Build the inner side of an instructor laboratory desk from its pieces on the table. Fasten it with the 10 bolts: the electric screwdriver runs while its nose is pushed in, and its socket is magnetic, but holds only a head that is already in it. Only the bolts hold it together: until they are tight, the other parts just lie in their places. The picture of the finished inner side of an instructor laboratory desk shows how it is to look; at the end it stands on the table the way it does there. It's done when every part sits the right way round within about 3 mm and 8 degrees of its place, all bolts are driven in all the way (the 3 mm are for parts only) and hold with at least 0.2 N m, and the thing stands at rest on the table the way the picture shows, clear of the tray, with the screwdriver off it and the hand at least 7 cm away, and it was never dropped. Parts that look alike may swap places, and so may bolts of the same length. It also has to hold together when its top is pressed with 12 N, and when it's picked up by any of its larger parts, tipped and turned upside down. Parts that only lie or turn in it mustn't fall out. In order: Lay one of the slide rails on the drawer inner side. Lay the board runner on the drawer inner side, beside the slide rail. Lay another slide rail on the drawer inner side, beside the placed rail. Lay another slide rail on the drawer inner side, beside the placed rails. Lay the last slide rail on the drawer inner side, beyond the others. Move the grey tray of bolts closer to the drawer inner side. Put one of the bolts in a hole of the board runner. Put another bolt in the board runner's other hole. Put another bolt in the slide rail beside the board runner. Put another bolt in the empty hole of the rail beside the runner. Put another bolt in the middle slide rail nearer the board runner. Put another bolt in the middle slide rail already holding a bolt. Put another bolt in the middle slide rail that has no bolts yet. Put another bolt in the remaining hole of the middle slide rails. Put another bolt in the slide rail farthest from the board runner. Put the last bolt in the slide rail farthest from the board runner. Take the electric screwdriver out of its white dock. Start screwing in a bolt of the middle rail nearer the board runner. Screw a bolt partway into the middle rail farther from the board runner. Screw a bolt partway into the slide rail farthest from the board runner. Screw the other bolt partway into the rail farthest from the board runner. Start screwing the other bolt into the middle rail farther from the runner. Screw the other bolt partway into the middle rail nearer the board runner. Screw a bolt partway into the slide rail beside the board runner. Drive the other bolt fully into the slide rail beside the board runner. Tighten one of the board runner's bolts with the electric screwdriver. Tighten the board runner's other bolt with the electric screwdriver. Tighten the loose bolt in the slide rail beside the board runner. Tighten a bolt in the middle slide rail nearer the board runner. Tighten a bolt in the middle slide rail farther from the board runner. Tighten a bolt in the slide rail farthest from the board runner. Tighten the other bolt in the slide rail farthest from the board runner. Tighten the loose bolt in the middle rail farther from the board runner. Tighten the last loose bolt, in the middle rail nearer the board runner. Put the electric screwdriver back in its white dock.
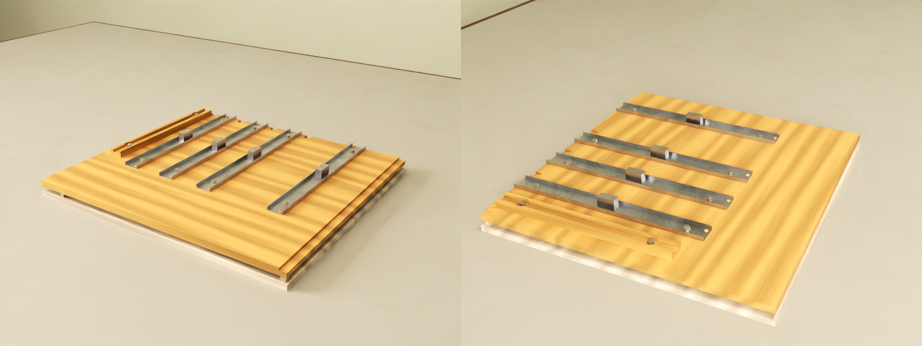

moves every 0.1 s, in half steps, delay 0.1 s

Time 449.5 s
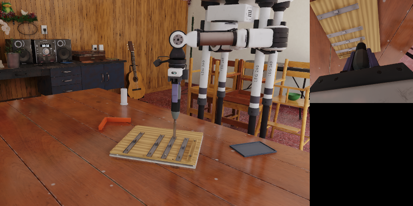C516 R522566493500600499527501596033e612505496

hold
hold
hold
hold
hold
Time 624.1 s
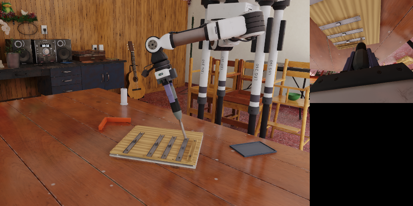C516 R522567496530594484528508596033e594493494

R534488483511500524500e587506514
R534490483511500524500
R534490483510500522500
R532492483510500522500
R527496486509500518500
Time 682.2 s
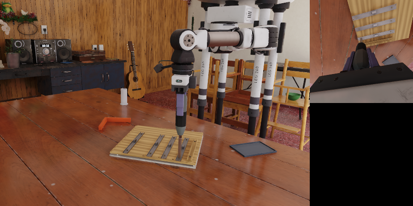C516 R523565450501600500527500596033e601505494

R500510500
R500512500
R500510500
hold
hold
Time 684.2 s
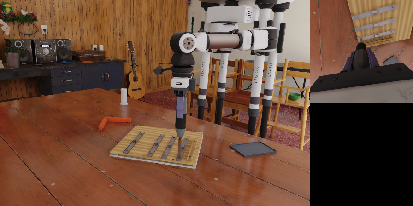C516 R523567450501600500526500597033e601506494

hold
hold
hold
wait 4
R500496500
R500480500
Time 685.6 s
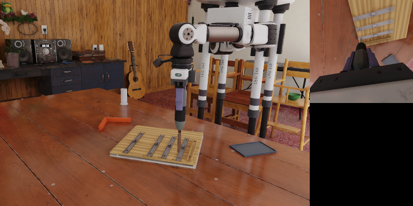C516 R520561451501600500527500596033e599503494

R446500514e457498493
R448498516
R458498514
R473500508
hold
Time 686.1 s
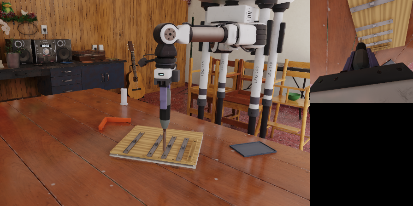C516 R509561454502600500527500596033e591503493

hold
hold
hold
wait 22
R502498499
R510504498
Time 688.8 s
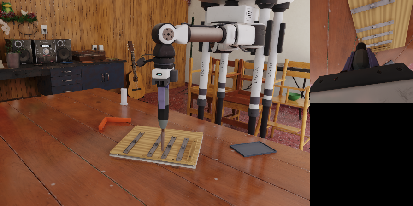C516 R508561454501600500527500596033e590503493

R514510497
R509510496
R504506499
R500504500
R501502502
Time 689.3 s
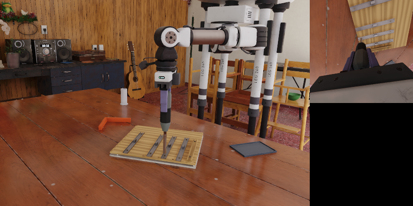C516 R510564454501600500527500596033e591505493

R500502500
R500502500
hold
R501500502
R501502502
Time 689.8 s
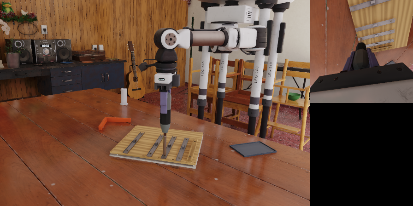C516 R510565454501600500527500596033e591505493

R500504500e498496501
R500506500
R500510500
R500512500
R500514500
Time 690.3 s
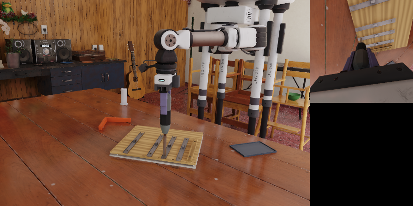C516 R510566454501600500527500596033e591505493

hold
hold
hold
hold
hold
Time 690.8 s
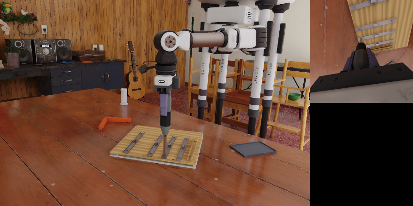C516 R510567454502600499527500596033e591505493

hold
hold
hold
R500510500
R500512500
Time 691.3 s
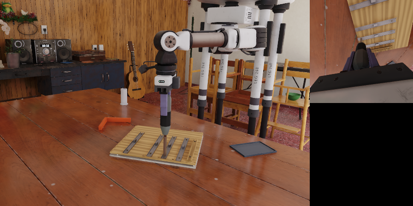C516 R510567454502600499527500596033e591505493

hold
hold
hold
R498510501
hold
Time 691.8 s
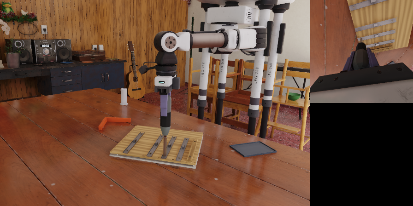C516 R510567454502600499527500596033e591506493

hold
hold
R500510500
hold
hold
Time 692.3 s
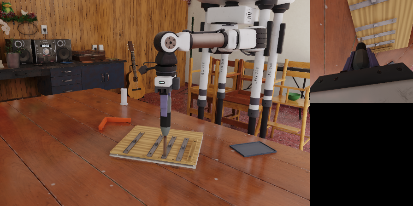C516 R510567454502600499526500597034e591506493

hold
hold
hold
hold
R498500501
R498484501
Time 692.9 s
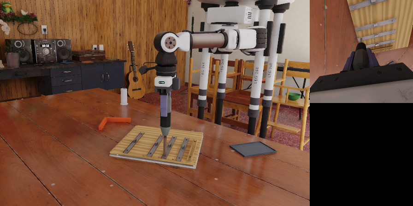C516 R510567454502600499527500596034e591506493

R498470501
R500462500
R493464503e494480500
R475482507
R456494513
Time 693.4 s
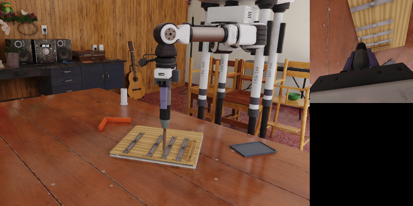C516 R508560454501600500527500596034e589502493

R446502514
R447498514
R456498513e460496502
R469498508
R484496504
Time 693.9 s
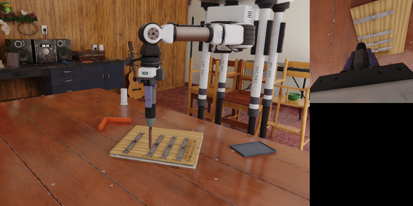C516 R496561458502600500527500596034e578503493

hold
hold
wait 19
R500498500
R507504497
R516510496
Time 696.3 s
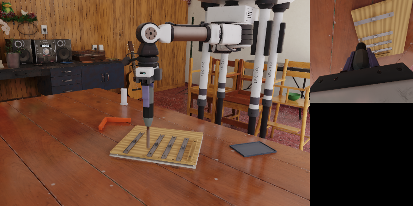C516 R496561458501600500527500596034e579503493

R516510496
R506508498
R500506500
R499504503
R501502502
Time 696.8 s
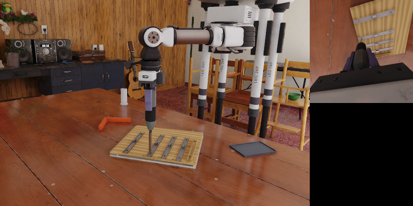C516 R498564457501600500527500596034e580505493

R502502499
R502502499
R500502500
R500502500
R500502500
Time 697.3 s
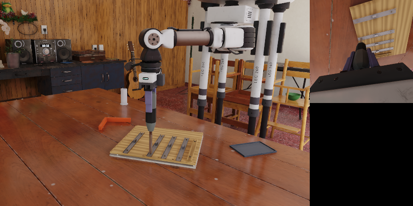C516 R498565457502600500527500596034e580505493

R500506500
R500512500
R500514500
R500514500
hold
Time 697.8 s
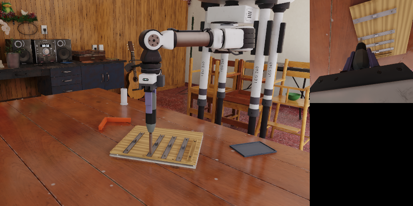C516 R498566457501600500527500596034e580506493

R500512500
hold
hold
hold
hold
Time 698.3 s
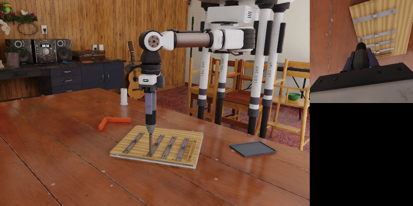C516 R498567457501600500527500596034e580506493

hold
hold
R500510500
R500512500
hold
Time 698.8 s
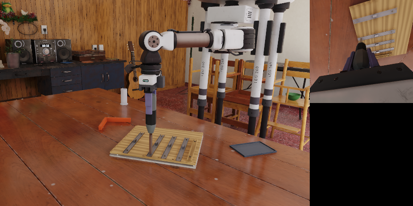C516 R498567457501600500527500596034e580507493

hold
hold
hold
R498510501
hold
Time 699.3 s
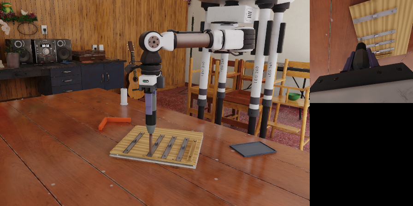C516 R498567457501600500527500596034e580507493

hold
R500510500
hold
R500512500
hold
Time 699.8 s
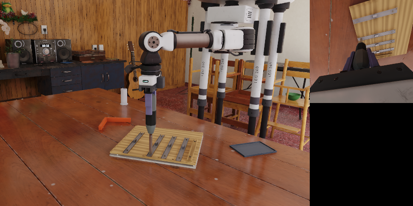C516 R498567457502600500527500596034e580507493

hold
hold
hold
hold
hold
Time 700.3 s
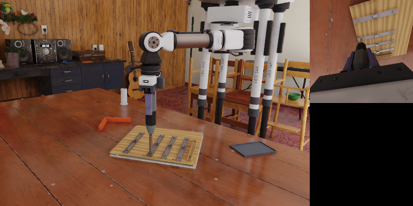C516 R498567457502600500526500597034e580507493

hold
hold
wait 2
R500504500
R500488500e501486502
R500472500
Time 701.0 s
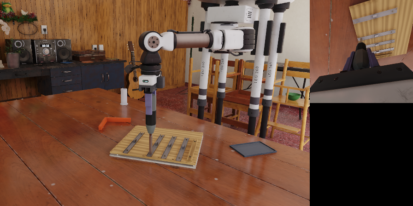C516 R498566457501600500527500596034e580506493

R500464500
R493460503
R473478508
R451496512
R435502516e440500506
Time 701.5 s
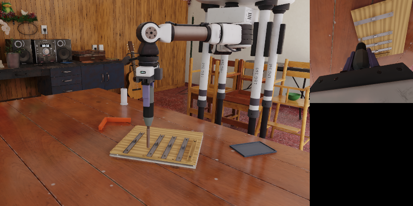C516 R493561459501600500527500596034e575503494

R428500519
R432496518
R439498515
R451498512
R466498511
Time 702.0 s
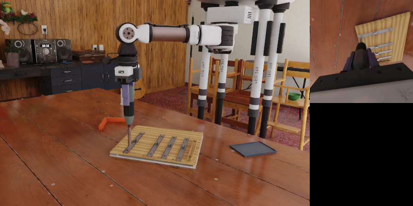C516 R476561463502600500527500596034e559504497

hold
hold
hold
R500498500
hold
hold
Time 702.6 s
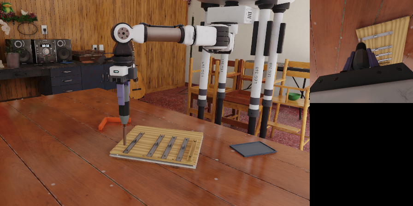C516 R474561464501600500527500596034e557505497

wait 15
R502498499
R509504496e507494497
R515508494
R512508498
R503506501
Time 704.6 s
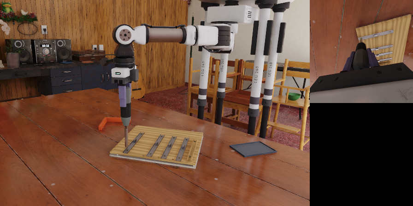C516 R476563463501600500527500596034e559504497

R500502500
R500502500
R502502499
R500502500
R500500500
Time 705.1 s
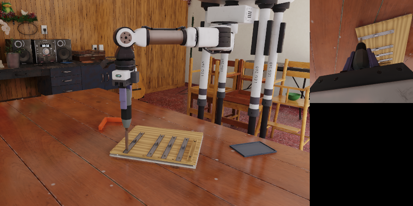C516 R476564463501600500527500596034e560505497

R501500502
R501500502
R500502500
R500504500
R500508500
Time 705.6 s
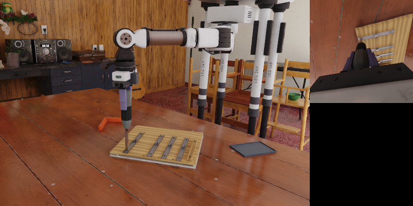C516 R476565463501600500527500596034e560506497

R500514500
R500514500
R500512500
hold
hold
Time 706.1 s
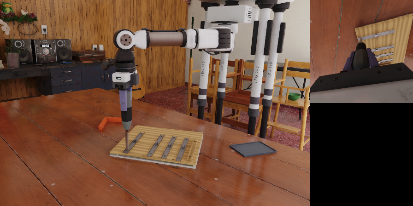C516 R477566463502600499527500596034e559507497

hold
hold
hold
hold
R500510500
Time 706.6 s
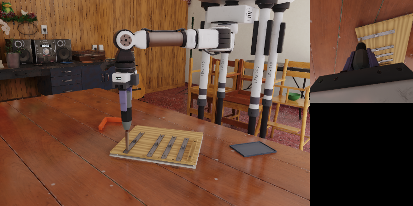C516 R476566463502600500527500596034e559507497

hold
R500512500
hold
hold
hold
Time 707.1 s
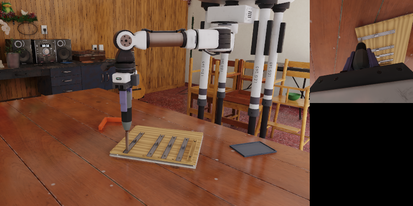C516 R477567463502600500527500596034e560507497

hold
hold
R500512500
hold
hold
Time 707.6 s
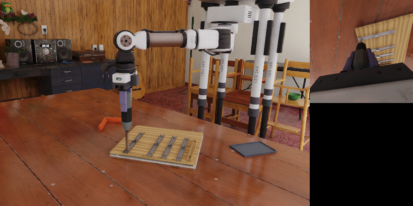C516 R477567463502600500527500596034e560507497

hold
R500512500
hold
hold
hold
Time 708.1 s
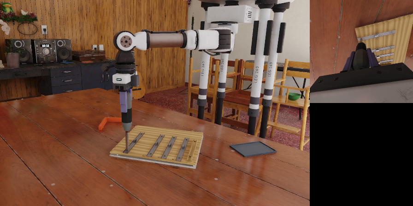C516 R477567463501600500526500597034e560507496

R498510501
hold
R500512500
hold
hold
hold
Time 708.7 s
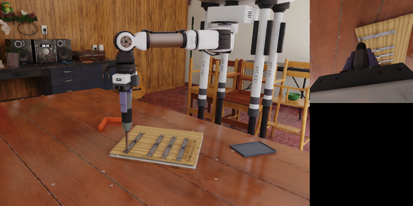C516 R477567463501600500527500596034e560507496

hold
hold
hold
hold
hold
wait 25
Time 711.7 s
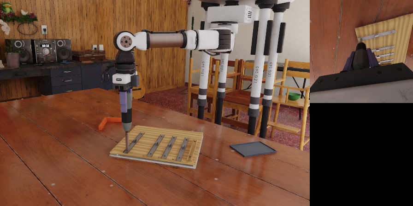C516 R477567463501600500527500596034e560507496

hold
hold
hold
hold
hold
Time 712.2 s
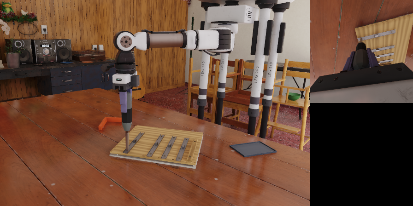C516 R477567463501600500527500596034e560507496

hold
hold
hold
R498496501
R500478500
